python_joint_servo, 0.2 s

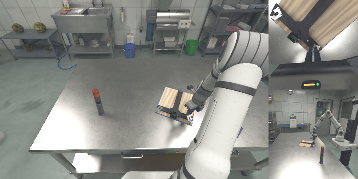R joints 26 33 116 10 30 -60, 502 -193 65, 7 6 -100, 43 -90 -3, 6. Torso joints 455. Base. Head 0 43. Camera 6 151 731, 73 1 -69, 1 -100 0
arm.servo_j([0.451, 0.569, 2.017, 0.169, 0.527, -1.041])
arm.gripper.move(0.006)
torso.move(0.455)
base.move(0.000, 0.000, 0.000)
head.move(0.008, 0.756)

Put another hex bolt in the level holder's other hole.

arm.servo_j([0.447, 0.576, 2.063, 0.332, 0.438, -1.190])
arm.gripper.move(0.005)
